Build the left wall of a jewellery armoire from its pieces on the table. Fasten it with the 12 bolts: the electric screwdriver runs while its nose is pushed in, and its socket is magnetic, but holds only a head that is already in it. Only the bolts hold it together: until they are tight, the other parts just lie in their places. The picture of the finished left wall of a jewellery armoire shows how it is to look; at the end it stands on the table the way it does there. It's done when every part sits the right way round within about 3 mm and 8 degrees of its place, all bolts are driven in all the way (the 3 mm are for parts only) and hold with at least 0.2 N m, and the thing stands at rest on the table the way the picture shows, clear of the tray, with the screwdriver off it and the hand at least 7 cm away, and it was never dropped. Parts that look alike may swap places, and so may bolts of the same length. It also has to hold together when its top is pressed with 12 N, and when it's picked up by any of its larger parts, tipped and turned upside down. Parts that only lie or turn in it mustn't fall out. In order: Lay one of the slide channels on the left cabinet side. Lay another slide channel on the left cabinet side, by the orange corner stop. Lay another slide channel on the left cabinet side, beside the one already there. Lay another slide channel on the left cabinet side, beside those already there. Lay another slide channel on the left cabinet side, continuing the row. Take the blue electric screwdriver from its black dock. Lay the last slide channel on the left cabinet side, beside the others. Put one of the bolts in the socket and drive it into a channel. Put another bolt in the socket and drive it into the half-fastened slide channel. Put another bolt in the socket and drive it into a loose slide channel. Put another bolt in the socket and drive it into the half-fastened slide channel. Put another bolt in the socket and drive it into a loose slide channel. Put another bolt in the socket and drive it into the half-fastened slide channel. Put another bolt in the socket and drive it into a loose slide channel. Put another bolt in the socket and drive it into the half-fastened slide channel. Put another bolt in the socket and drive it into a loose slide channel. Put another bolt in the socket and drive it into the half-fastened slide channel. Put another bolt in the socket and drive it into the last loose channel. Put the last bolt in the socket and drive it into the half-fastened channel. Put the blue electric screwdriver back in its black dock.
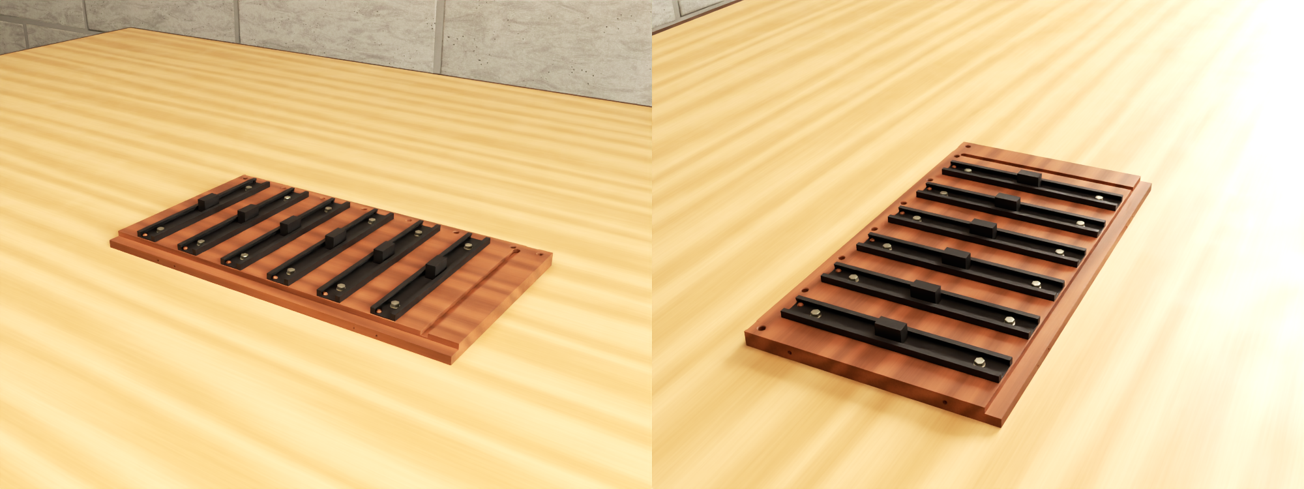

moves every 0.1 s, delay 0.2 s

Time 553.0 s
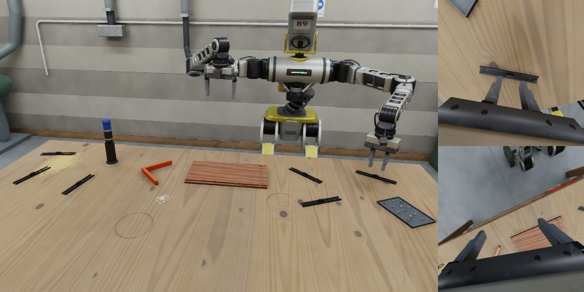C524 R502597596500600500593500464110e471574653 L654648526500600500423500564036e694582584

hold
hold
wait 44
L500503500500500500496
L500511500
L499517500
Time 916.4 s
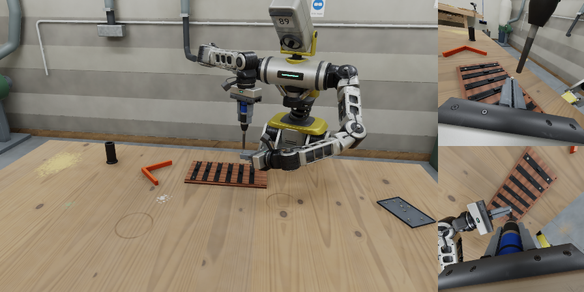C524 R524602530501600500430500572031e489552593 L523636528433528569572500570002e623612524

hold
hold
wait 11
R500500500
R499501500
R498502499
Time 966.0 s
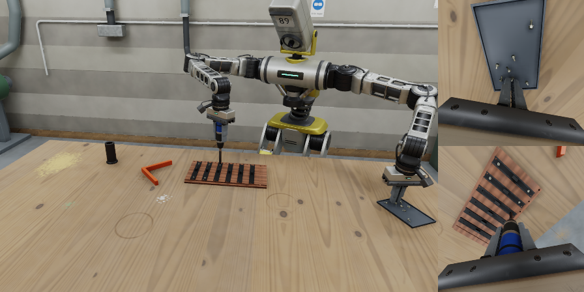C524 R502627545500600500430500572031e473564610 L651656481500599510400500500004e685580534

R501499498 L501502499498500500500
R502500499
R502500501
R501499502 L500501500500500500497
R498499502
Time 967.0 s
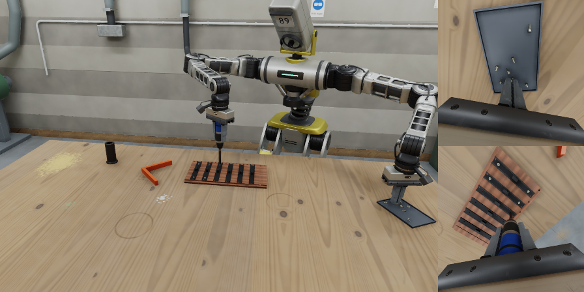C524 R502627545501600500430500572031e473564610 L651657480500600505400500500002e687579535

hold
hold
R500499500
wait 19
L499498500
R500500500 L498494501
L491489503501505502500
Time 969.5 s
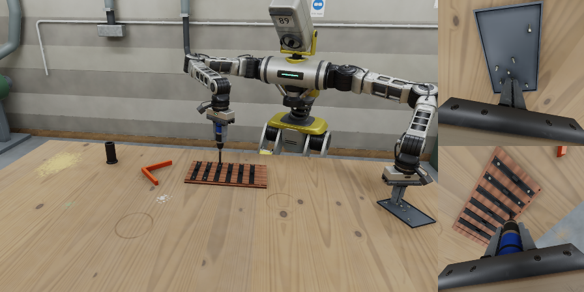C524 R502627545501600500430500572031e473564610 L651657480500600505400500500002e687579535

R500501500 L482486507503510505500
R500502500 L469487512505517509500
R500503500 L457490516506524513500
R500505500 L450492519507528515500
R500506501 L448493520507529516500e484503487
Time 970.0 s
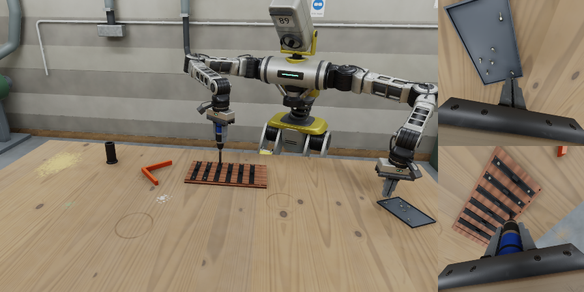C524 R502628545501600500430500572031e473564610 L641651484492599511402490519002e687579535

R499506501 L446493520506528517500
R499506500 L446494520504528519500
R499507500 L446495520503527520500
L446494520502527521500
L446493520501526522500
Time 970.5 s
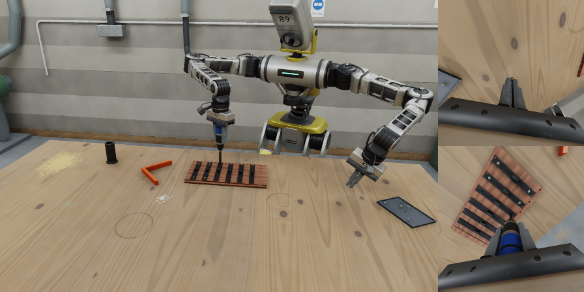C524 R502629545501600500430500572031e473564610 L612647494473591530433460562002e678581528

L447493519500525523500e477510488
L447493519499524524500
L447492519497523526500
L447493520496522527500
L448493519496520527500
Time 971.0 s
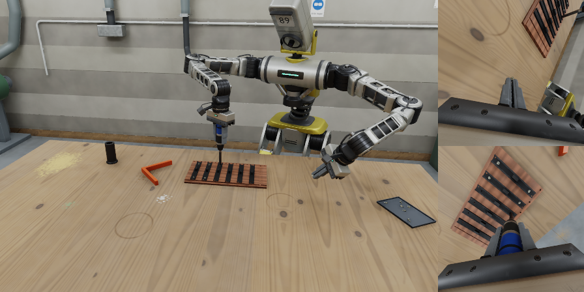C524 R502629545501600500430500572031e473565610 L584644505455576547489443581002e666588522

L447493518495519527500
L447492518494518528500
L447492519493516529500
L448492519492514530500
L451493518492513529500
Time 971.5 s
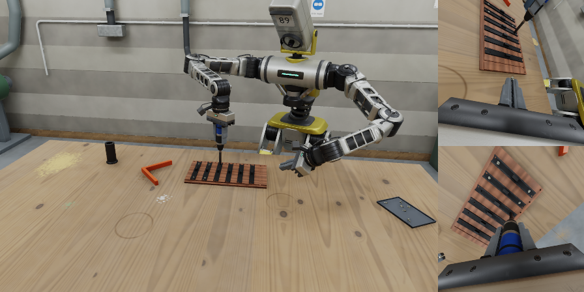C524 R502629545501600500430500572031e473565610 L555640514441555560545460580002e650598519

L456494516493511527500
L467496512495508520500
L478497508497505513500
L489498504498503507500
hold
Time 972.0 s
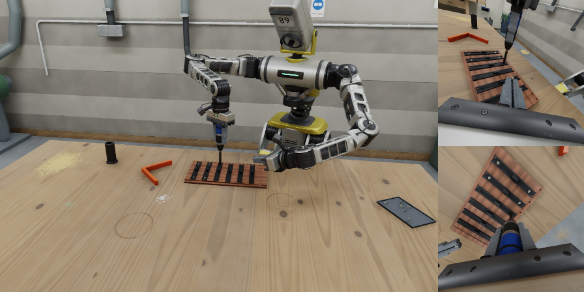C524 R502629545501600500430500572031e473565610 L533637523434534567570496571002e632609522

hold
hold
hold
hold
hold
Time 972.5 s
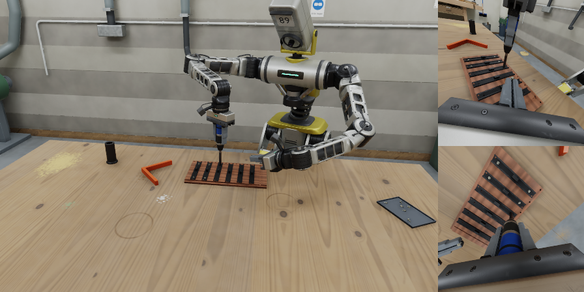C524 R502629545501600500430500572031e473565610 L532636523434532568572500570002e629610523

hold
hold
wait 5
L498500500
R500503500 L491500505
R500502499501500500500 L484500510
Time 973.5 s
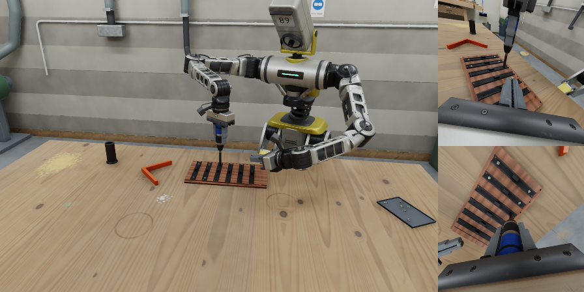C524 R502629545501600500430500572032e473565610 L532636523434532568572500570002e629610523

R500501497504500501500 L480500512
R501500494507500502500 L481500511
R503501490511500504500 L488500507
R504502486515500505500 L496500502
R504503484517500506500
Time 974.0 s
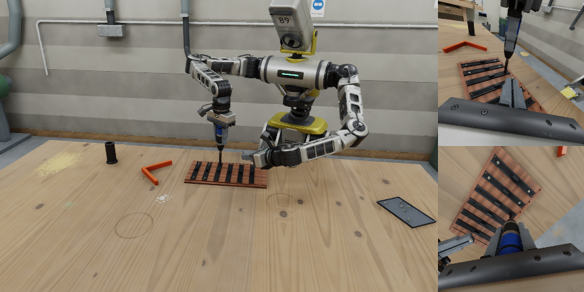C524 R502629543499600508430494571032e475564606 L523636528434532568572500570002e623610524

R504504484517500506500
R504504486515500506500
R504502488513500506500
R503496491510499504500
R503490494506499502500
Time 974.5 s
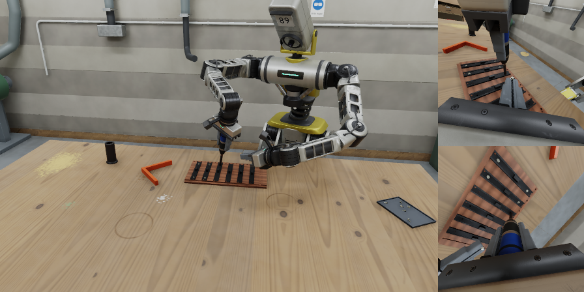C524 R505630535490592538432466565032e493567585 L523636528434532568572500570002e623610524

R505482496500500500500
R508474497495500499500
R514466497489500497500
R521463496484500495500
R527461495481500494500
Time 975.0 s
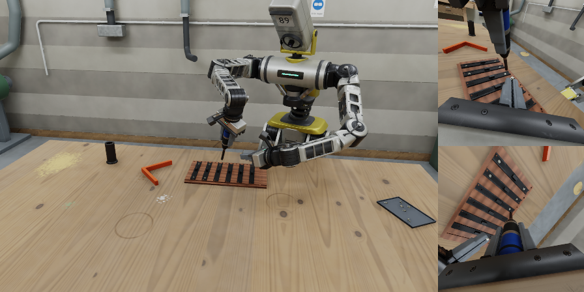C524 R508622532488591540432463564032e501565580 L523636528434532568572500570002e623610524

R529462495479500493500
R526469496481500494500
R521477497485500495500
R513488498491500497500
R506496499496500498500
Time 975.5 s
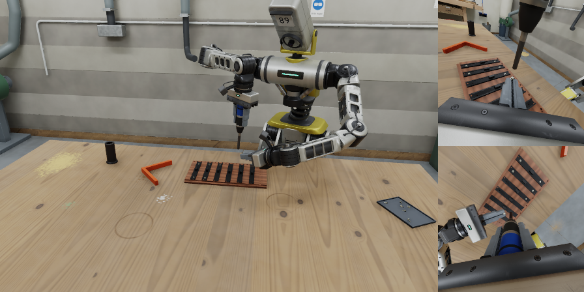C524 R521604530498600506430494571032e491553590 L523636528434532568572500570002e623610524

R502500500
R501500500
hold
hold
hold
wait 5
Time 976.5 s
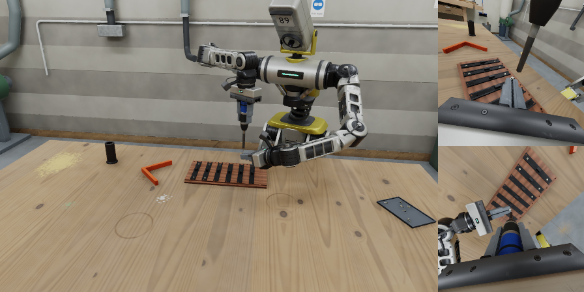C524 R524602530500600500430500571032e489552592 L523636528434532568572500570002e623610524

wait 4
R500500500
R499501499
R498503498
R497505498
R498506498499500500500
R498506498
R499505499
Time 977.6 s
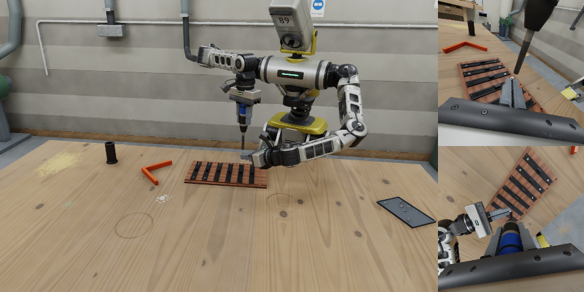C524 R523604529500600500430500571032e489553592 L523636528434532568572500570002e623610524

R499504500
R500503500
R500503500
R500503500
R500504500
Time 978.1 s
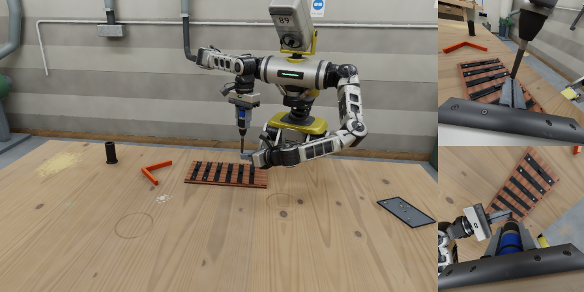C524 R523606529500600500430501571032e488554592 L523636528434532568572500570002e623610524

R500505500
R500506500
L499497500501500502500
R500505500 L499496501503500503500
L499496501506500506500
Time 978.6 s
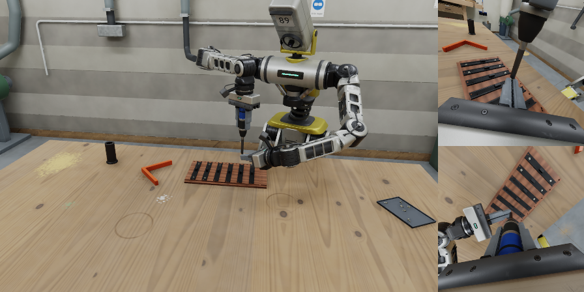C524 R523608528501600500430501571032e488555592 L523637528434533568572500570002e623610524

L499496502509500509500
L498496502511500511500
L497496503512500511500
L498497502511500510500
L499497502508500507500
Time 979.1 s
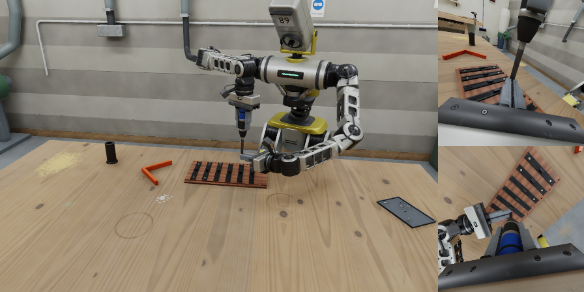C524 R523608529500600500430500571032e488555592 L522636529431515571572500570002e621614527

R500503500 L499497502504500504500
R500501500
R500499500
R500498500 L500498500501500501500
R500499500
